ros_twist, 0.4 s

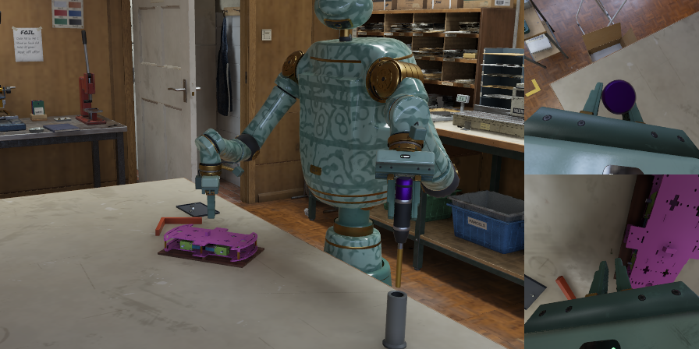R 443 -111 83, 0 0 -100, 47 88 0, 14. L 389 659 279, 35 41 -84, 77 -64 0, 32. Base. Camera 1194 1558 626, -47 -85 -23, -88 48 1

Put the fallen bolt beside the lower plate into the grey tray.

right_twist: {linear: {x: -0.001, y: 0.002, z: -0.086}, angular: {x: 0.00, y: 0.00, z: 0.00}}
right_gripper: {position: 0.014}
left_twist: {linear: {x: 0.000, y: 0.000, z: 0.000}, angular: {x: 0.00, y: 0.00, z: 0.00}}
left_gripper: {position: 0.000}
cmd_vel: {linear: {x: 0.000, y: 0.000}, angular: {z: 0.000}}
